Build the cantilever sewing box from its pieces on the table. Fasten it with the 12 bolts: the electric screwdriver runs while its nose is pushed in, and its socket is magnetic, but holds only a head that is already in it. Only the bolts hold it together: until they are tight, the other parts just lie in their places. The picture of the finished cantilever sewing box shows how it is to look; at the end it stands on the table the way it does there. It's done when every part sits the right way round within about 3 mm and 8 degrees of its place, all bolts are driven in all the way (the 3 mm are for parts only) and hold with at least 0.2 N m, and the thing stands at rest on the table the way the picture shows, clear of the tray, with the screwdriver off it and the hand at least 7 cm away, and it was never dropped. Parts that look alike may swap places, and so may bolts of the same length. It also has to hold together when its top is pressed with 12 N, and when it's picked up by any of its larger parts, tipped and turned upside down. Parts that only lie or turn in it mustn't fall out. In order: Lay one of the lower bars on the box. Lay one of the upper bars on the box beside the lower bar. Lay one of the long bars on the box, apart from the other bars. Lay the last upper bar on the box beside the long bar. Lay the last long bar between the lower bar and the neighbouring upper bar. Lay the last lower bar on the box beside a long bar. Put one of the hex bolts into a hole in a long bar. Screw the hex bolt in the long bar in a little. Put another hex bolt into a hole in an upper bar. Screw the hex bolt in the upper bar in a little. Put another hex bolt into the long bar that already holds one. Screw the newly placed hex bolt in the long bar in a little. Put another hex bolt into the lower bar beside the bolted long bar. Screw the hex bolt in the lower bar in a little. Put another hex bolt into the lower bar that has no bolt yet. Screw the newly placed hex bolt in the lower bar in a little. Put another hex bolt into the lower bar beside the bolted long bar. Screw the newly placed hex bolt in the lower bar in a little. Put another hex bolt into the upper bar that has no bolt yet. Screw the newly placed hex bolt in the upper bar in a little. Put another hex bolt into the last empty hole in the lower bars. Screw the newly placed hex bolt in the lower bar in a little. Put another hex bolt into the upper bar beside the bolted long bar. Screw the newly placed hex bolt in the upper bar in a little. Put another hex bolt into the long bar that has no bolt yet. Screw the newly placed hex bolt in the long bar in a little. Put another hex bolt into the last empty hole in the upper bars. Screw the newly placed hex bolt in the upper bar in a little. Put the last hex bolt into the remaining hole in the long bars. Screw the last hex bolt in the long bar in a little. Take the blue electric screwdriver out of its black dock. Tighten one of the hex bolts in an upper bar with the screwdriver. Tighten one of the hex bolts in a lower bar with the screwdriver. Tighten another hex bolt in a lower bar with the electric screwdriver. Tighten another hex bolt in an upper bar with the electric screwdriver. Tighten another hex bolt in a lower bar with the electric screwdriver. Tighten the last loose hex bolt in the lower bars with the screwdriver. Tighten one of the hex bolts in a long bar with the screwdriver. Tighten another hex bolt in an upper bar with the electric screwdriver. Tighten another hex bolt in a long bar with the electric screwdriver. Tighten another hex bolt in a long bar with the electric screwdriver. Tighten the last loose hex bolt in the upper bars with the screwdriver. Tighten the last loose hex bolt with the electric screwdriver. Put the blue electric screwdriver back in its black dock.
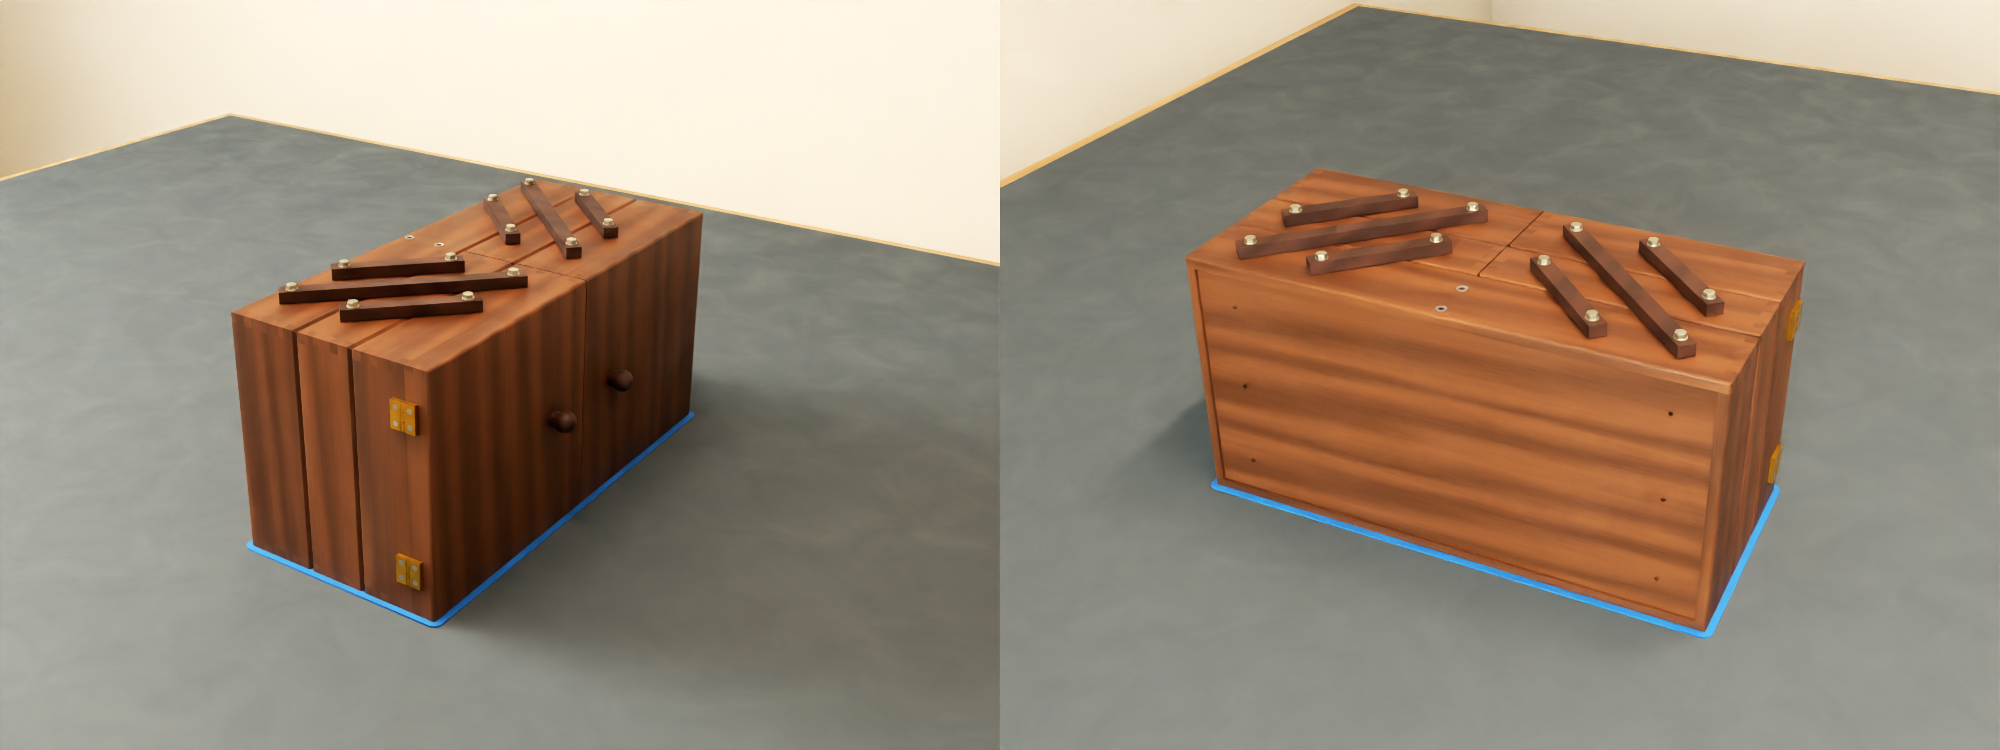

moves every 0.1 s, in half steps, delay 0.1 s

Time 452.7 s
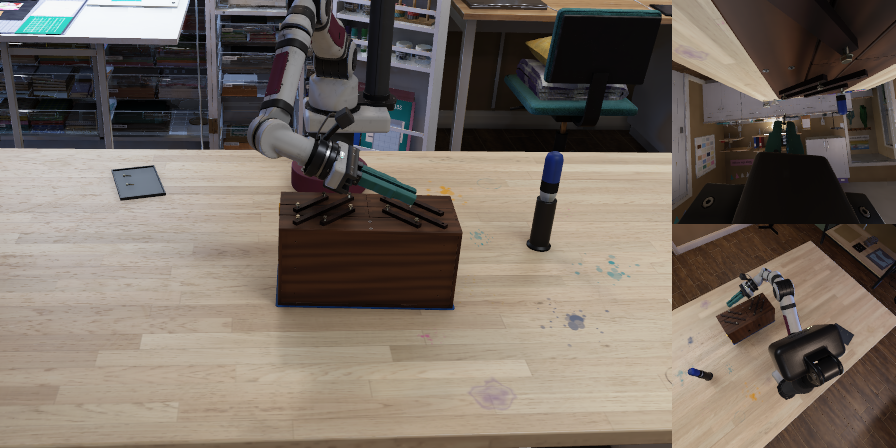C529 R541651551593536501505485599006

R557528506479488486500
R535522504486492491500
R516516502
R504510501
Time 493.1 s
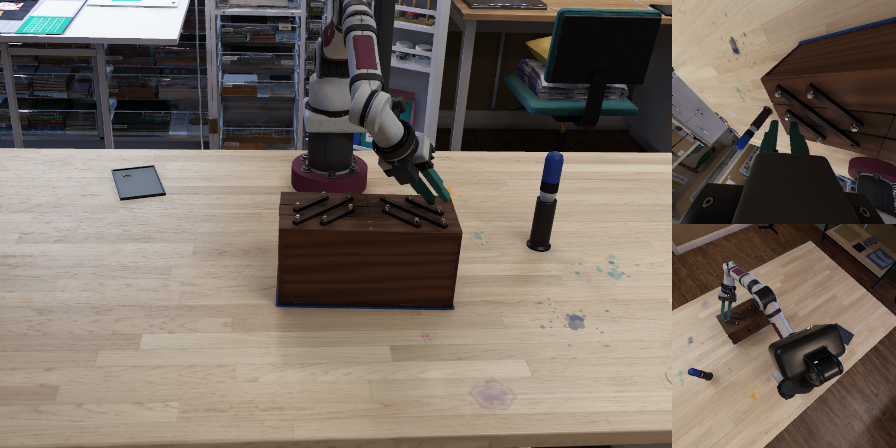C529 R551658565550578537414541530016

R500504500463448514500
R498504499465448515500
R498506499465446515500
R500506500465446515500
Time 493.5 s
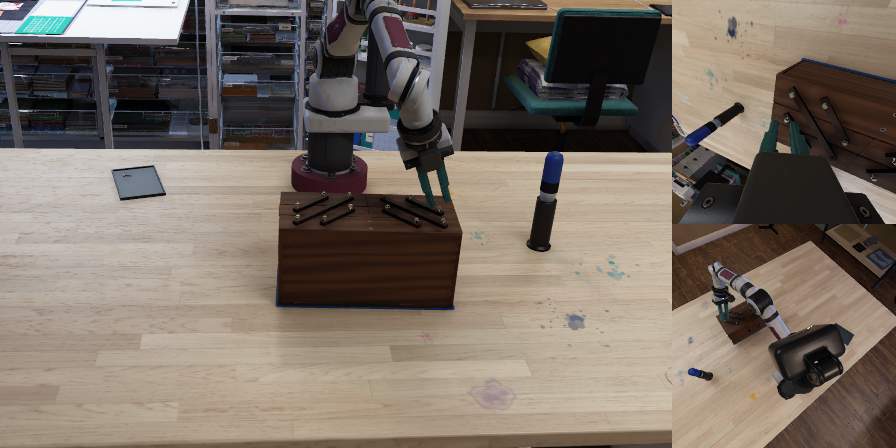C529 R551659565525593528407531479016

R500504500467446516500
R500504500469446516500
R501504498471452515500
R503502499476460513500
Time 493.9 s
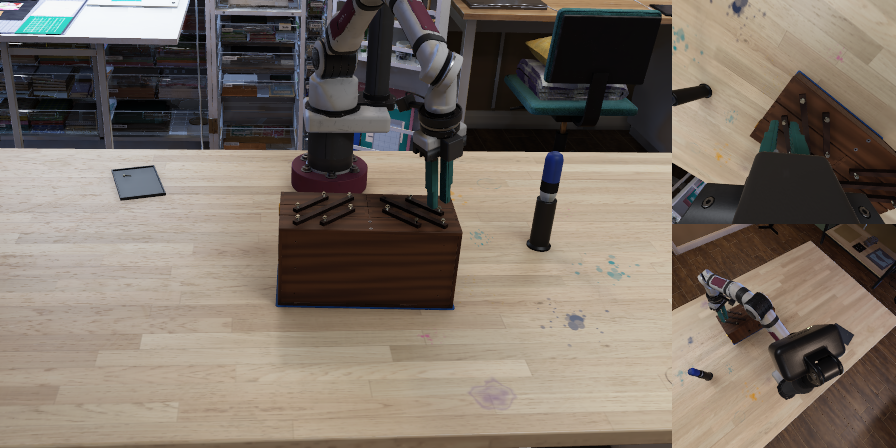C529 R551660565506599510422512438016

R502500501484472509500
R502500501490482505500
hold
hold
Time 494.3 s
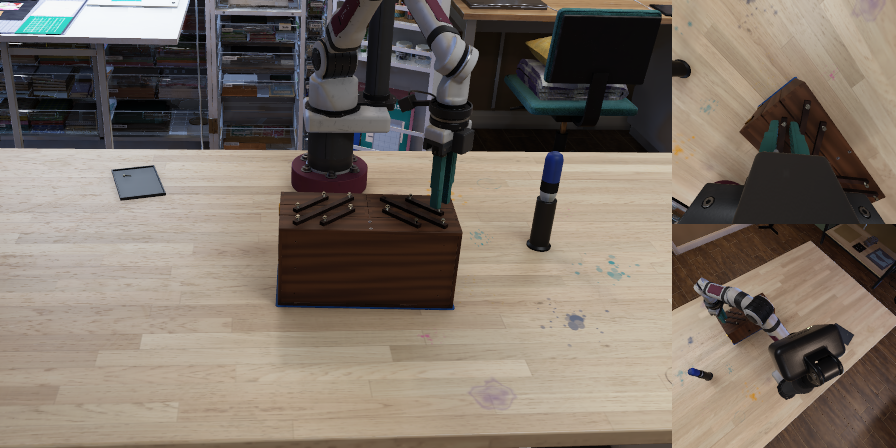C529 R551660565500600500434500424016

hold
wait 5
R498502499
R498508499
R500510500
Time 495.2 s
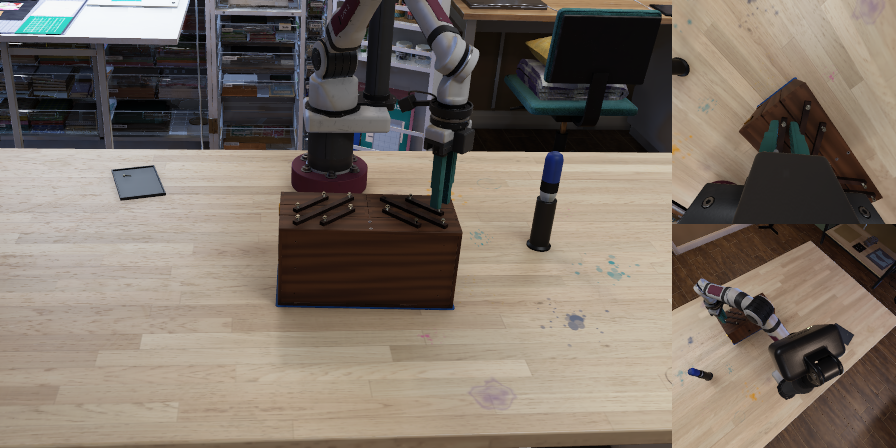C529 R551660564500600500435500424016

hold
R500502500500500500484
hold
hold
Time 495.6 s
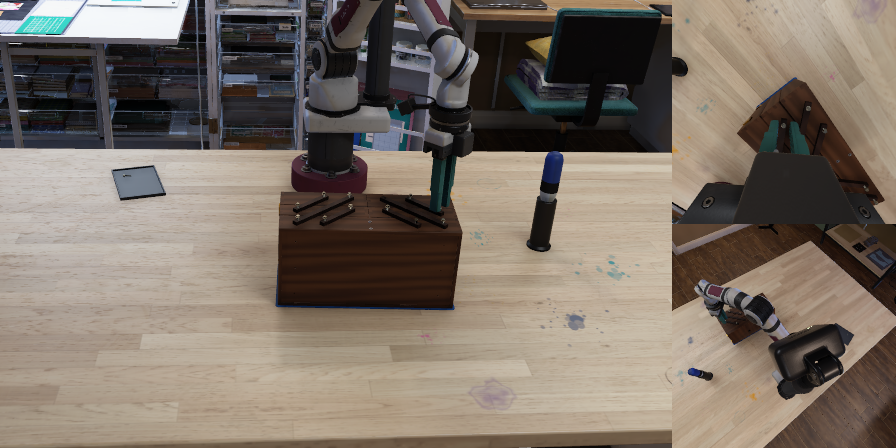C529 R551661564500600500435500424012

hold
R500500500500486500507
R500500500500450500500
R500500500499420502500
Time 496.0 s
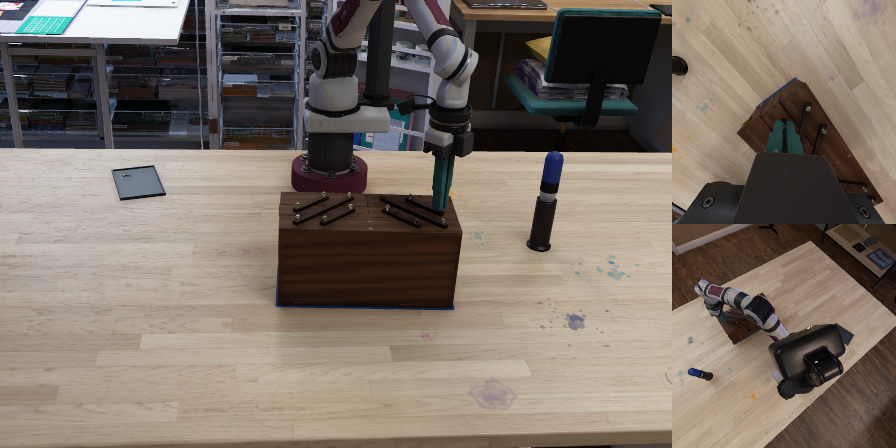C529 R551661564500600500441500419004

R500498500499408502500
R500498500500406500500
R500500500500406500500
R500500500500420500500
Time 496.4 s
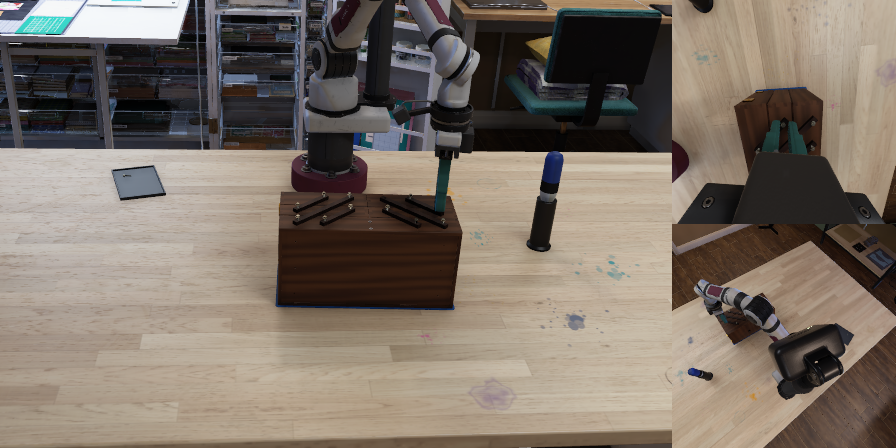C529 R551661564500600500505500400011

R499500502500454500500
R500500500500486500488
R500500500
hold
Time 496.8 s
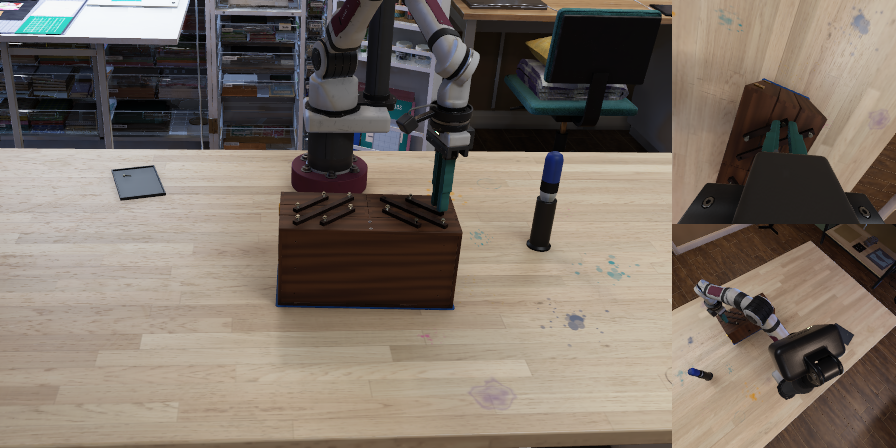C529 R551661564499600500533500406011

hold
hold
hold
R500500500500486500508
R500500500500450500500
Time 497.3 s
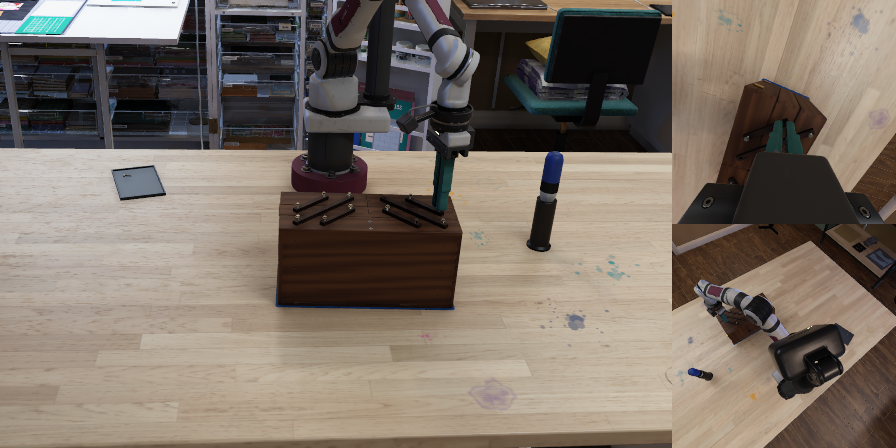C529 R551661564499600500534500406004

R500500500499418497500
R500500500499406497500
R500500500500406500500
R500500500500406500500
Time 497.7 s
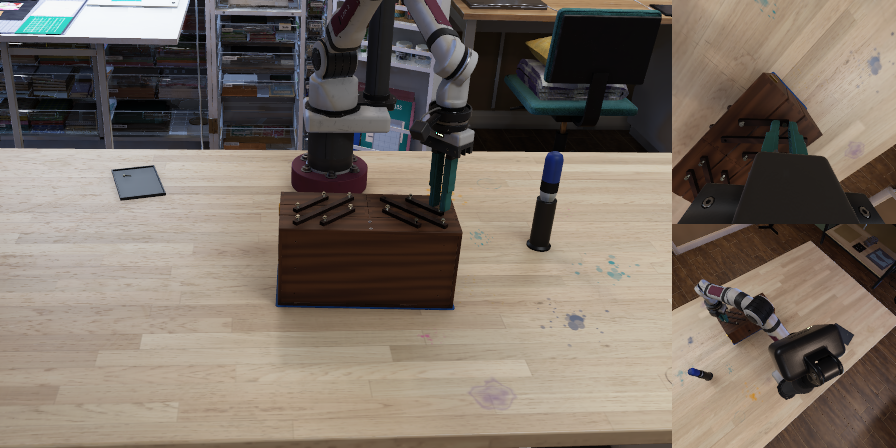C529 R551661564500600500580500440012

R499500502500420500500
R499500502500456500500
R500500500500486500488
hold
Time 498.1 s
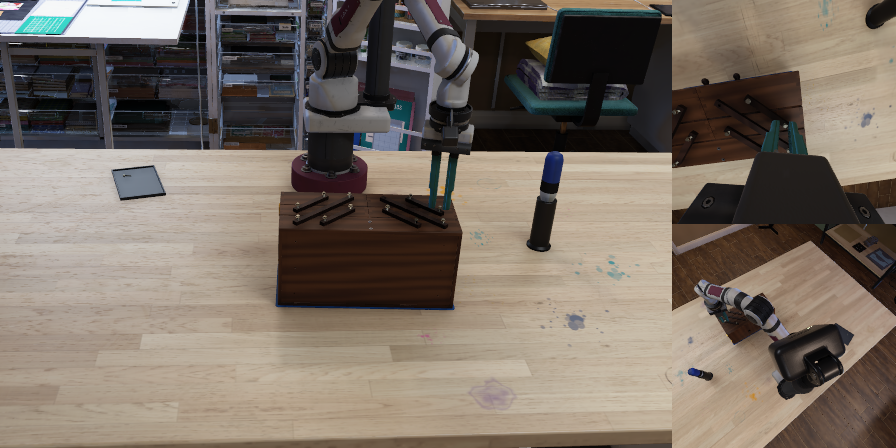C529 R551661564500600500598500481012

hold
hold
hold
hold
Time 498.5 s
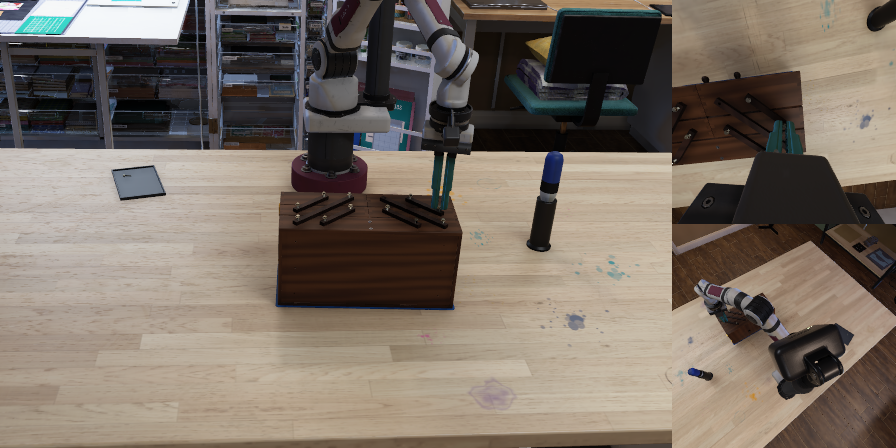C529 R551661564500600500598500481004

hold
R500504500
R500504500500518500500
R500504500500560500500
R500504500500596500500
R500504500500612500500
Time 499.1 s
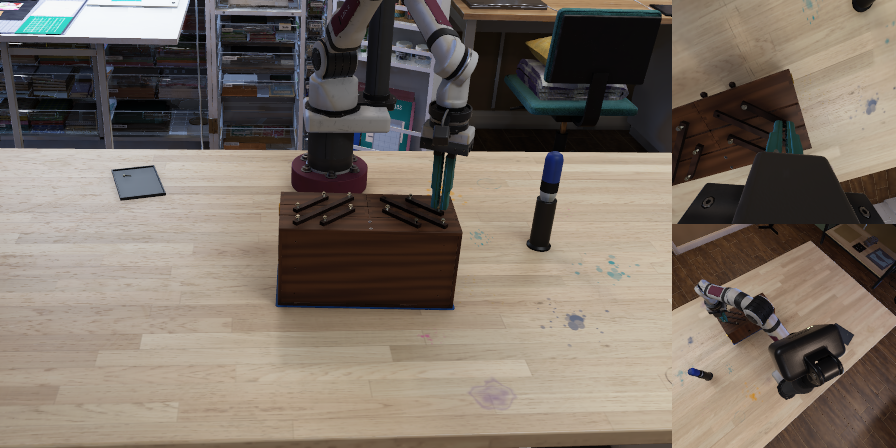C529 R551661564500600500589500454004

R500504500501614503500
R500504500501614503500
R499504502502616501500
R499504502500616500500
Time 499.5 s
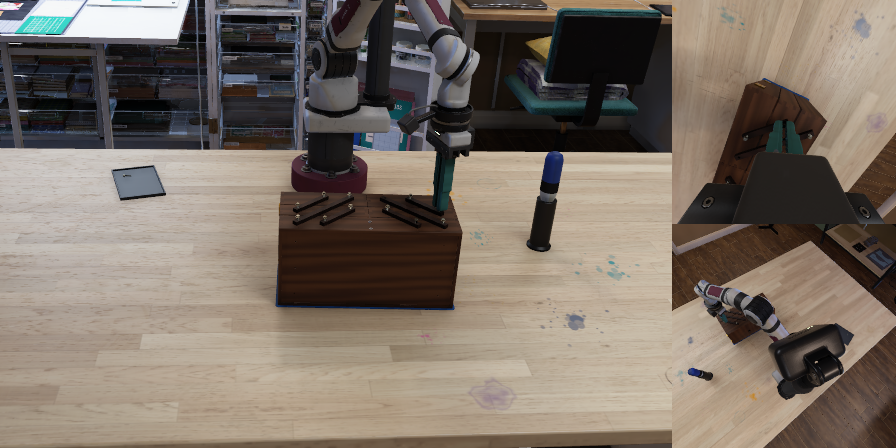C529 R551661564500600500516500401004

R499504502502614501500
R500504500502614501500
R498504499502614501500
R497504501502614501500
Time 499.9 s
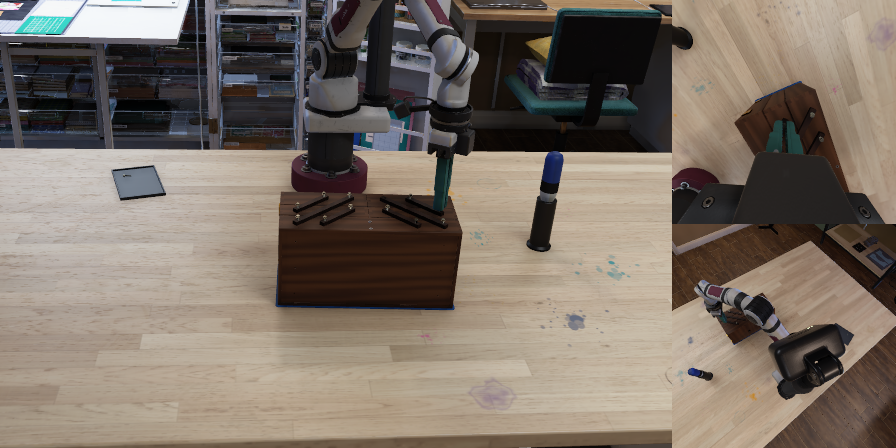C529 R551661565500600500438500422004

R497504501502614501500
R499504502502616501500
R499504502502616501500
R499504502502614501500
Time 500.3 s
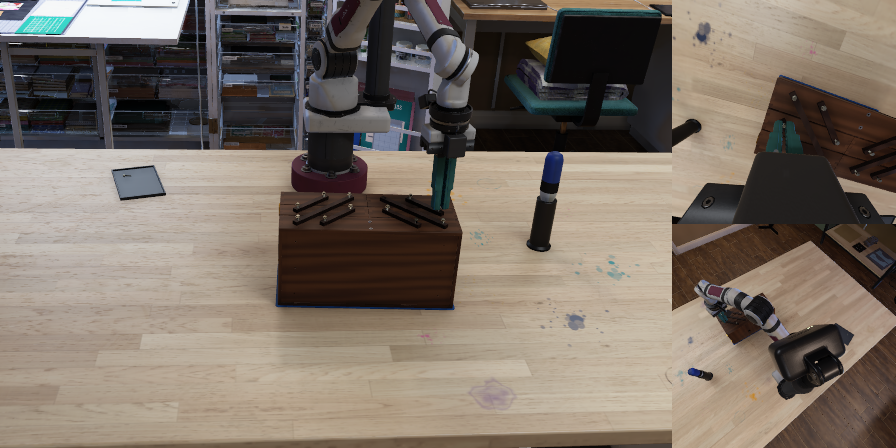C529 R552661564500600500400500494004

R499504502502614501500
R500504500502616501500
R500504500502616501500
R500504500500614500500
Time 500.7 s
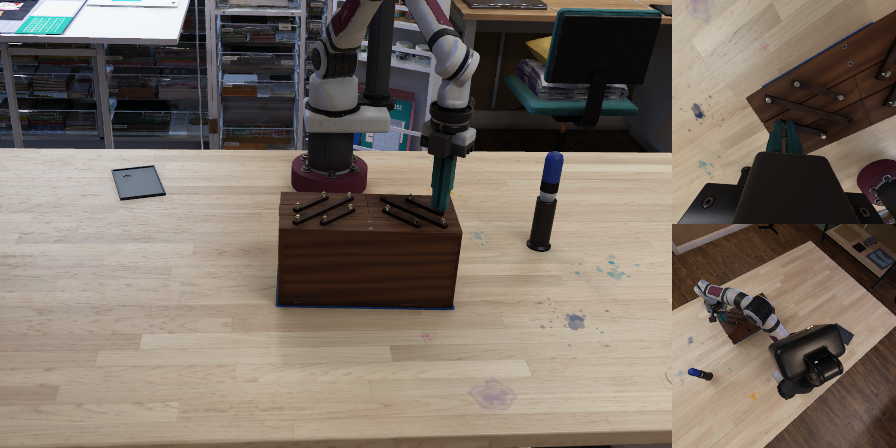C529 R552661564500600500429499570004

R500504500500614500500
R500504500500614500500
R502504501500614500500
R502504501500614500500
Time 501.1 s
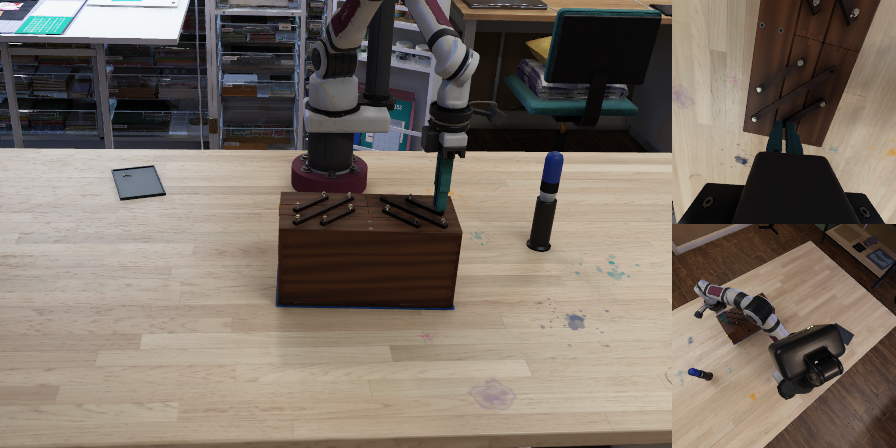C529 R552661564500600500503500600004

R502504501500616500500
R500504500500616500500
R501504498500614500500
R501504498500614500500
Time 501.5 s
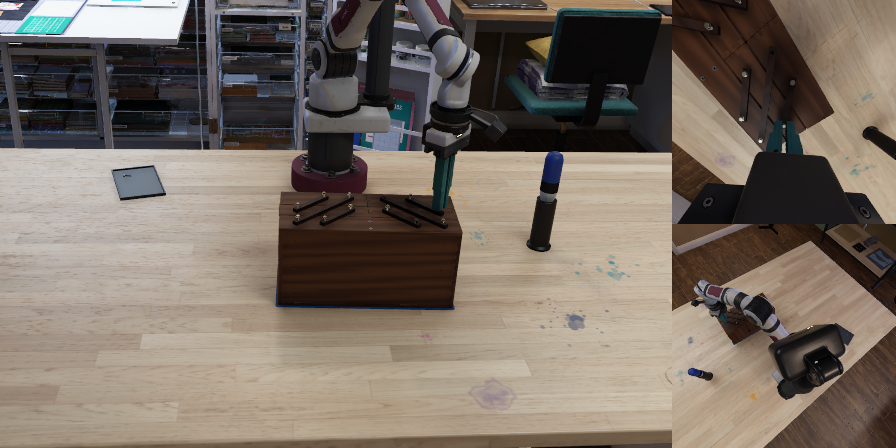C529 R552661564500600500570500572004

R501504498498598499500
R501504498498554499500
hold
hold
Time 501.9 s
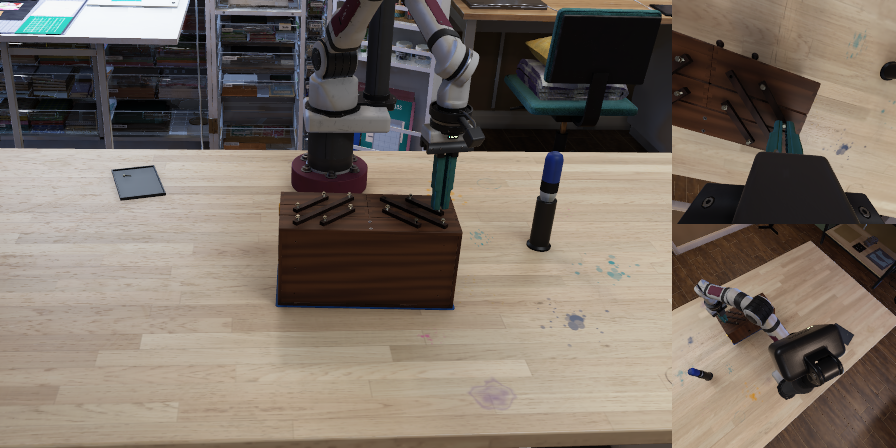C529 R551662564500600501597500525004

R501504498498502499500
hold
hold
hold
R501502498
R501498498
R501496498
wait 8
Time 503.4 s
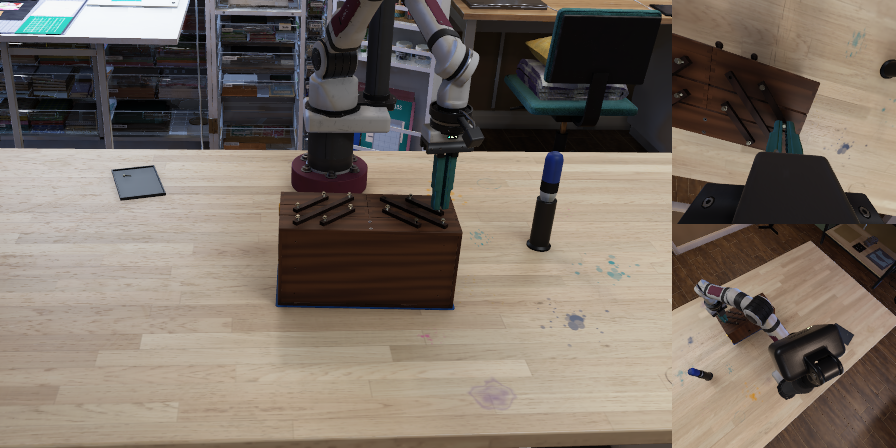C529 R551661564500600500597500524004

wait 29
R501496498498500499514
R501496498498500499509
R500498500
hold
hold
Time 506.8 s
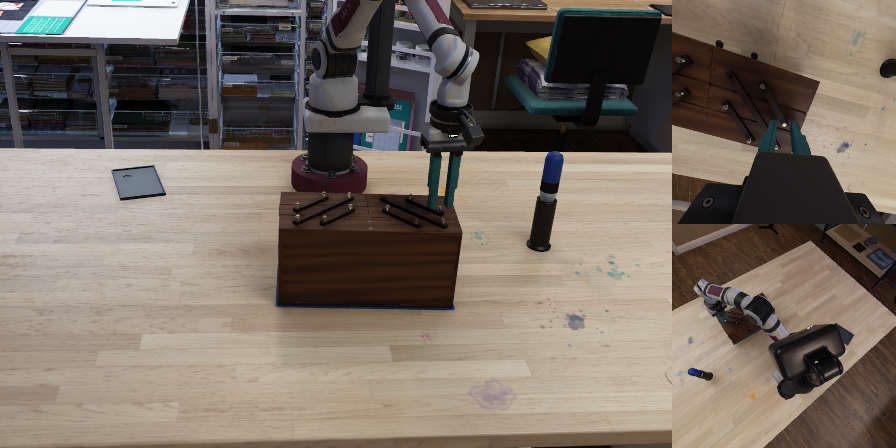C529 R551661563500600500597500524014

hold
R498496499
R494492498
R484484492500504500500
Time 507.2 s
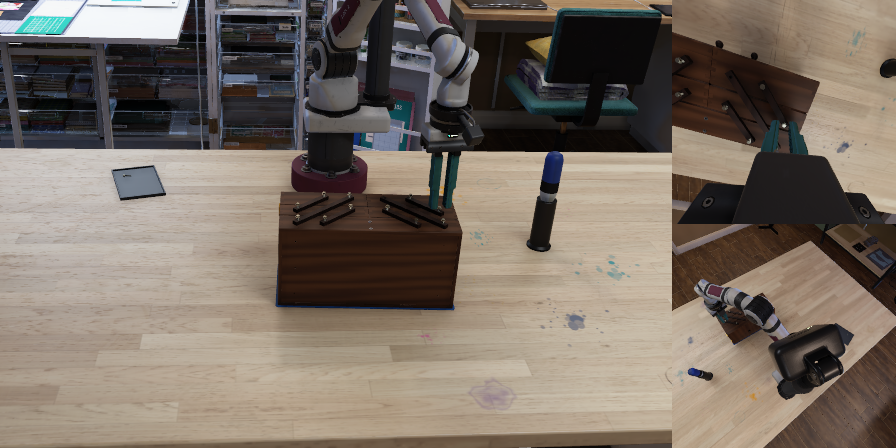C529 R551660563500600500597500524013

R466476483502508501500
R443472475502512501500
R418472473502516501500
R403474474501520503503
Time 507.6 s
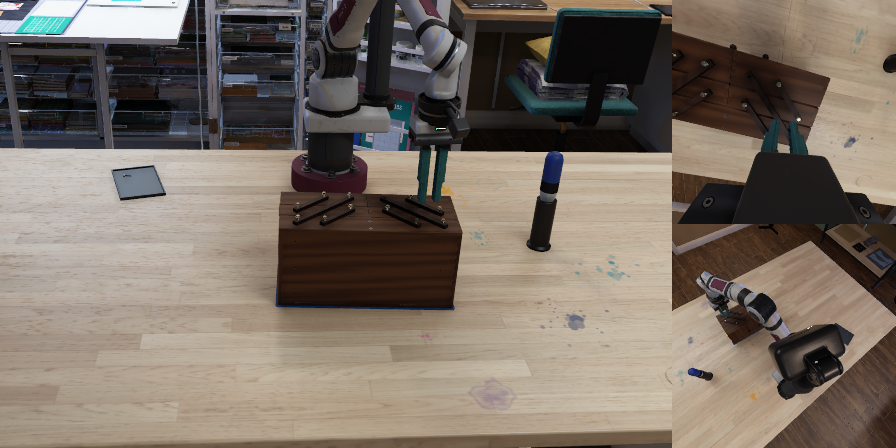C529 R542655559500600501598500517013

R395478473501522503500
R394484477501522503496
R391490484501522503500
R388494492501522503500
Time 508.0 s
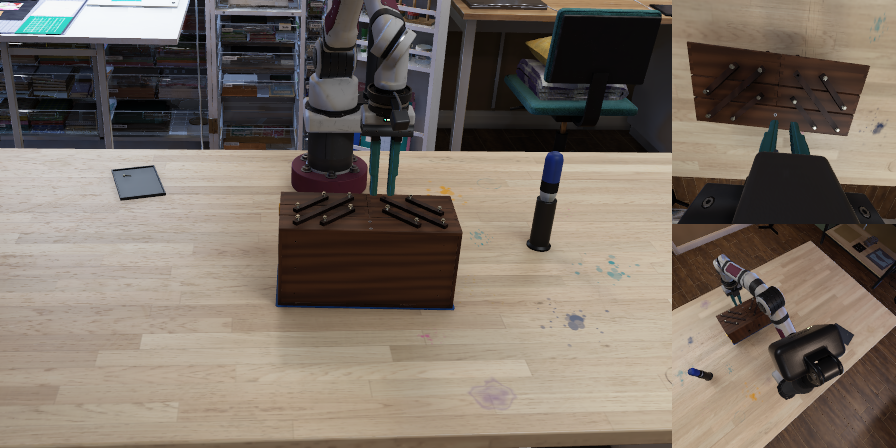C529 R523651555500600502600500504015

R388498498501522503500
R389502503503522503500
R387506508503524503500
R386510515501524503500
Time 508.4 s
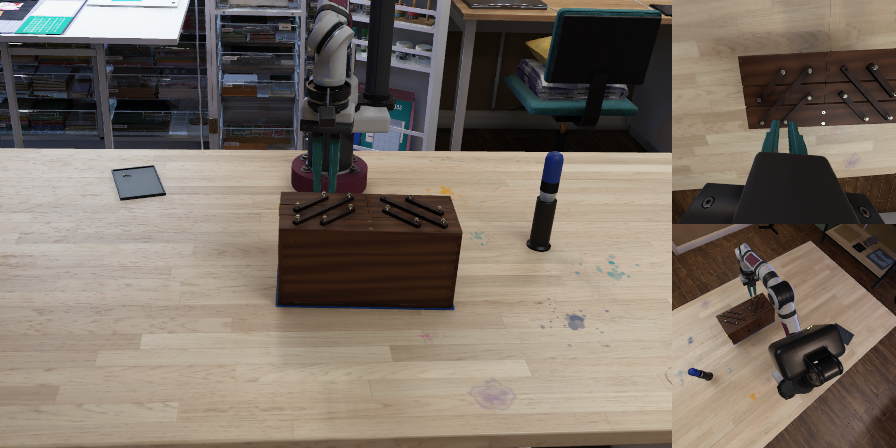C529 R499651554500600503599500487012

R389514520501522503503
R391518525504522501500
R393520532504522501500
R395522537502522501495
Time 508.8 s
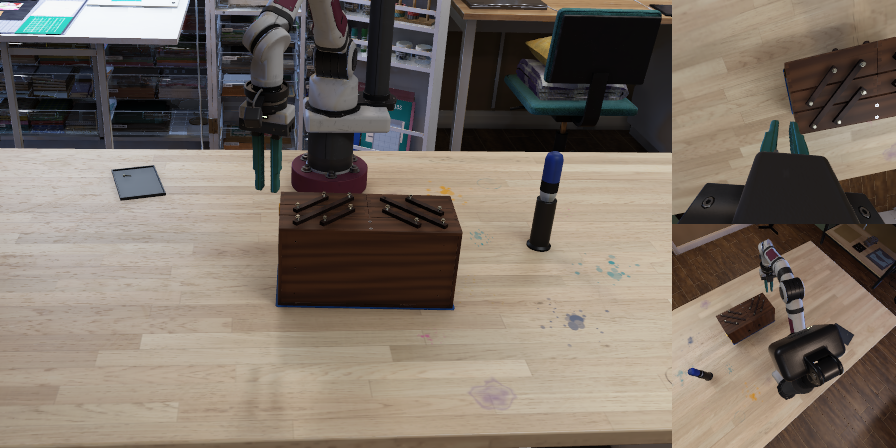C529 R475653558501600505596501471015

R399524540501522503500
R401526545503522503500
R401528552504522501500
R403530557502522501500
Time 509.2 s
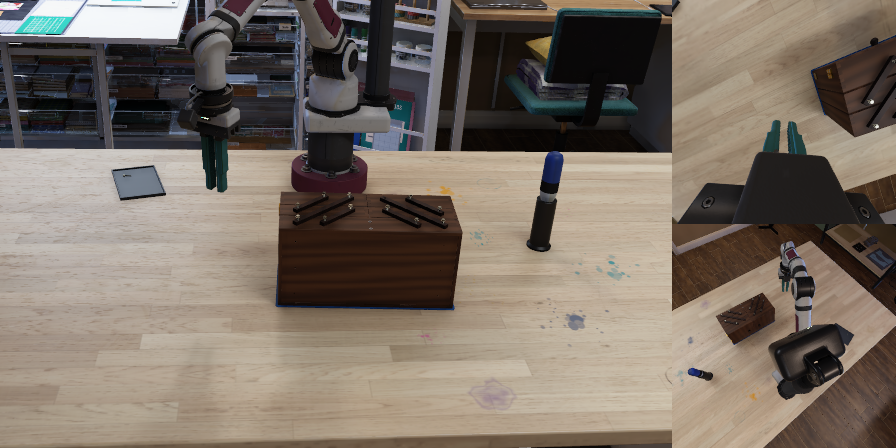C529 R451659568502600506589501454010

R406532562502522501500
R411532566504520501500
R416532570504520501500
R421532574502522501500
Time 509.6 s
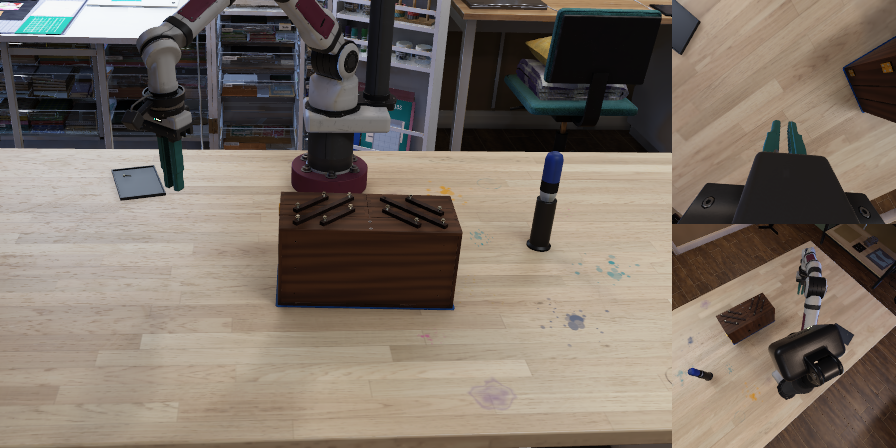C529 R431665581504600507580501440010

R425534579502522501500
R432536584502522501500
R439538587502522501500
R442536590502522501500
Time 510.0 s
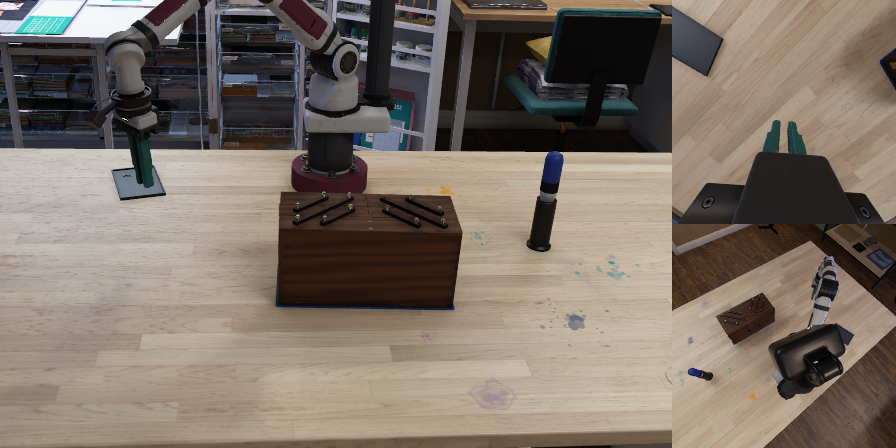C529 R416673598506600507570500428010

R444536591504522499500
R448536592504522499500
R452534593502522501500
R457534597502522501500
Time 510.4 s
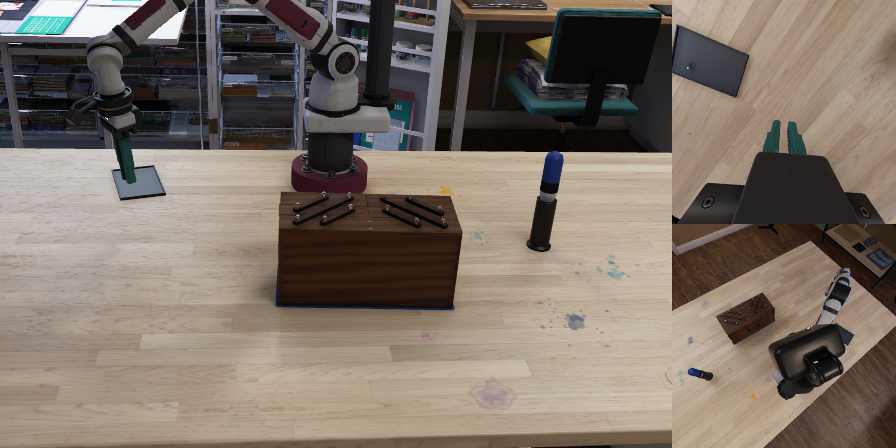C529 R405679615508599507559501419010

R459534602503522499500
R465532604503522499500
R469528606503522499500
R477526606503520499500
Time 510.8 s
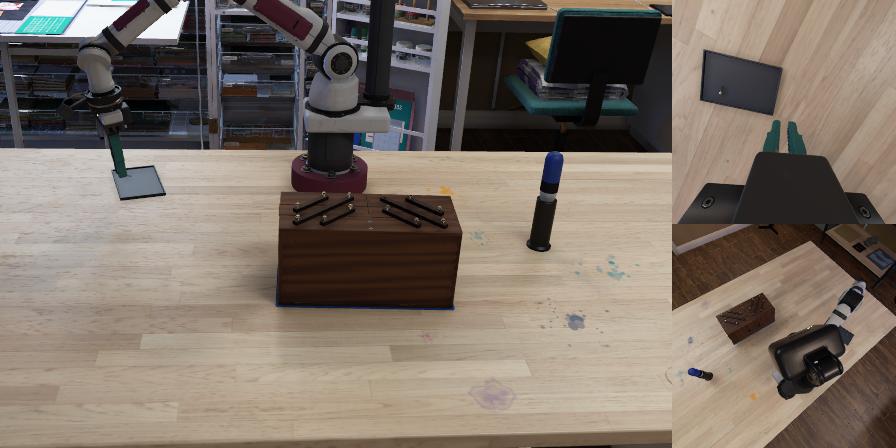C529 R397686636511599506545500410010

R481524606502520501500
R489524596502520501500
R495526579503516499500
R499522557503512499500
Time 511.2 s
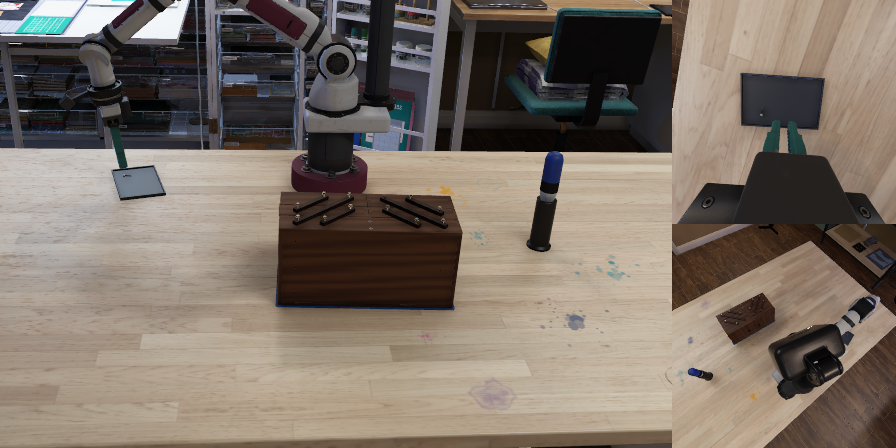C529 R393692660513599504529500404010

R501514532
R501508515500502500500
R501504504
hold
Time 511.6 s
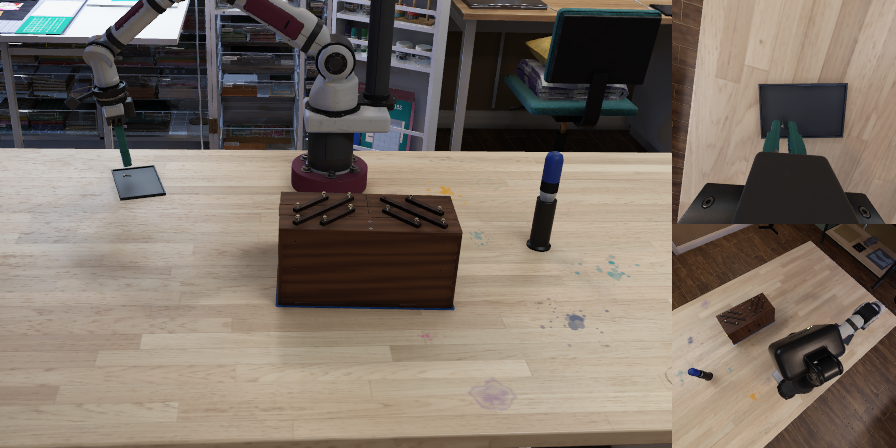C529 R393694667514599503525500403010

R500500500502500501500
hold
hold
hold
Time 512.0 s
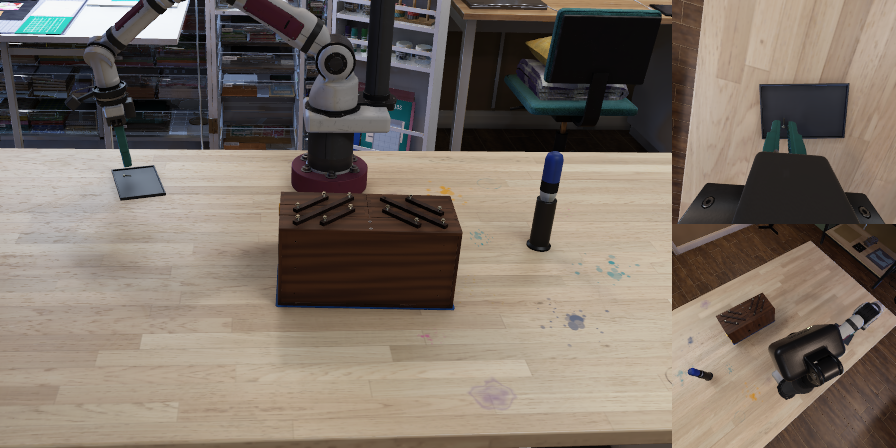C529 R393695667513599504525501403010

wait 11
R496504499500498500500
R491510497500496500500
R485518495500494500500
R485524495500492500500
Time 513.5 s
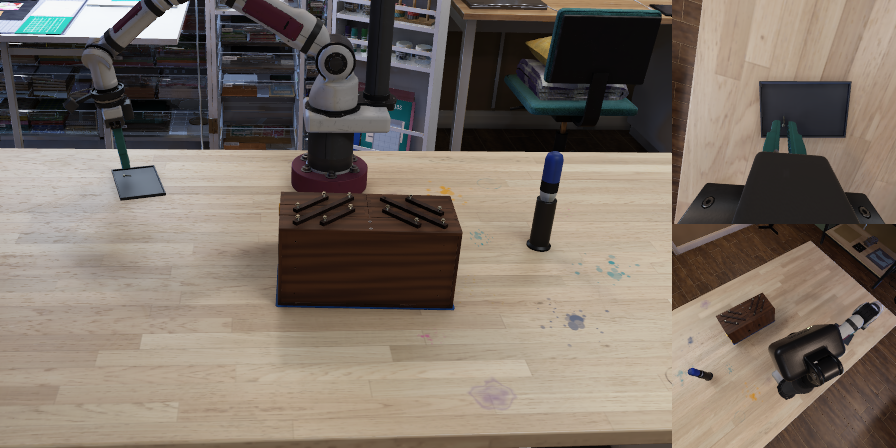C529 R391697666513599504528501404010

R486524497500492500500
R492520499
R496516499
R498512499
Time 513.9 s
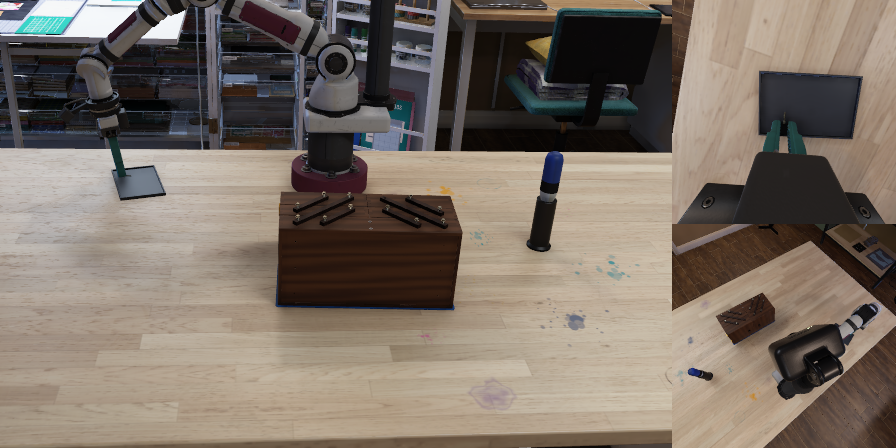C529 R389701665514599505531500405010

R500506500
R500504500
hold
R500502500500500500490
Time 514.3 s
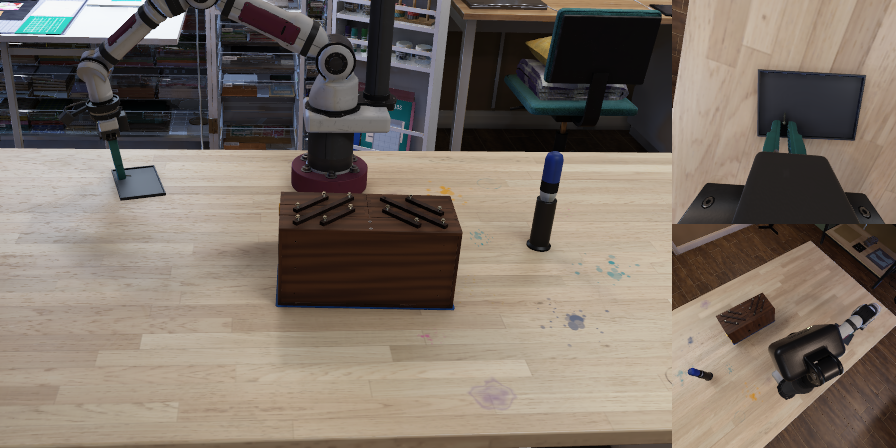C529 R389702665513599505531501405010

hold
hold
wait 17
R500498500
R500494500
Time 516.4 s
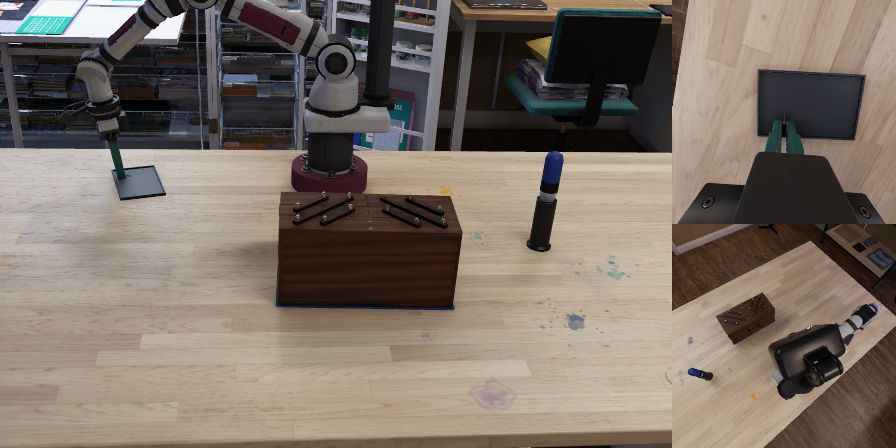C529 R389702665513599505531500405006

R500488500
R501482498500498500500
R504476489496494499500
R511472476495490496500
